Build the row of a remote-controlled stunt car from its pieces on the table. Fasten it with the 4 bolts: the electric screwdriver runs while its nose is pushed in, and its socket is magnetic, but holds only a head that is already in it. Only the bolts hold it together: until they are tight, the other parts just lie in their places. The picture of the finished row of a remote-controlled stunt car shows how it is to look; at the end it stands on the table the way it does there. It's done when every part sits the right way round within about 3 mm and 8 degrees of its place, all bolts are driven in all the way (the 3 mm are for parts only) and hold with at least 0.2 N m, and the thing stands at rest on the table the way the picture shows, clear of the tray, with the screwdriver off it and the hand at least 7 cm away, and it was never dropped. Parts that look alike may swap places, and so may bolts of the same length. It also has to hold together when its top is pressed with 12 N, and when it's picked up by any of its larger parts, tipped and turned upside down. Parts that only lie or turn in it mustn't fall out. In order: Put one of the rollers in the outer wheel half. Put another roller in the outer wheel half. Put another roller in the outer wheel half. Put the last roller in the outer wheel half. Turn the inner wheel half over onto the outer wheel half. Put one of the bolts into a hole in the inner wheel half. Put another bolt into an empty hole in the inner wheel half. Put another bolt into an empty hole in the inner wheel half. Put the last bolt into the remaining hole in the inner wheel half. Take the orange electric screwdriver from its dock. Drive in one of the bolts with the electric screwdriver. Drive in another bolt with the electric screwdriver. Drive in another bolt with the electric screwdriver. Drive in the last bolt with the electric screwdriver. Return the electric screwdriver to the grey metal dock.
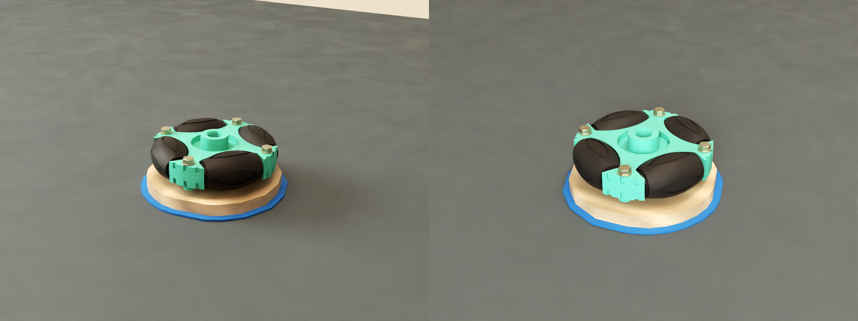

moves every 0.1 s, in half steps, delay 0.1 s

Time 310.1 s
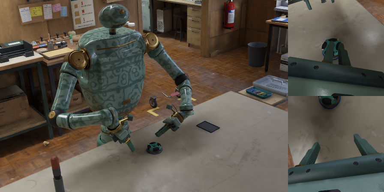C525 R469738620533591525561499421090e385701632 L508744656427546450475550583013e552705755

L552506520473524436500
L550506519476526438500
L549504520479530438500
L548504522482532437500
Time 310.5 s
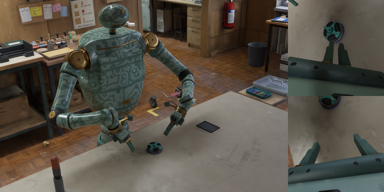C525 R469738620533591525561499421090e385701632 L518746660443565450513568572013e556701759

L548504522486536438500
L548504522489538437500
L548504525493538438500
L546504525498540441500
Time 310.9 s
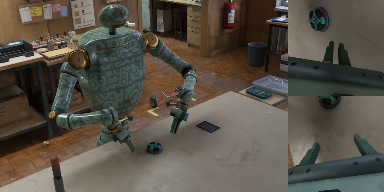C525 R469738620533591525561499421090e385701632 L529748665466581453563557553013e560696761

L546504525503542442500
L547504524505544441500
L547502527510546445500
L552500527515546445500
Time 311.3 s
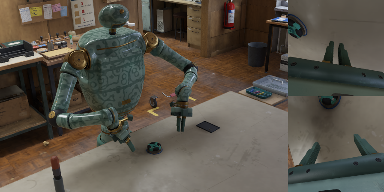C525 R469738620533591525561499421090e385701631 L541749671495592462596515522013e564691761

L553500525518546447500
L551500524523546448500
L550500526527546448500
L548498525532546452500
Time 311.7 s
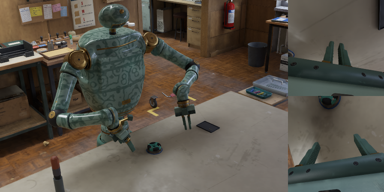C525 R469738620533591525561499421090e385701631 L551749676518594471597479490013e566688760

L548498525535546454500
L547498527539544456500
L549496528542542458500
L549496528545540461500
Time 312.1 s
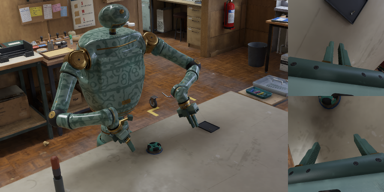C525 R469738620533591525561499421090e385701631 L563748682543589484574455449013e567686756

L549496528550540464500
L547496527554538466500
L546496525555534467500
L545494523556532470500
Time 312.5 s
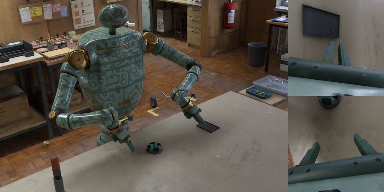C525 R469737620533591525561499421090e385701631 L574747688564577498540465415013e567685752

L539500521550526475500
L531512518540518479500e496502478
L520522513529512486500
L510530507516506494500
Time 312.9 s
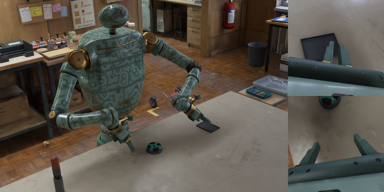C525 R469738620533591525561499421090e385701631 L583748692579561510517495402013e566685747

L502532504506502499500
L499526504
L499514504
L499504502500500500500
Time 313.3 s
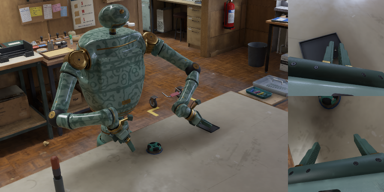C525 R469737620533591525561499421090e385701631 L584755693581557512514502401013e564688745

hold
hold
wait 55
L498500499
L501504496
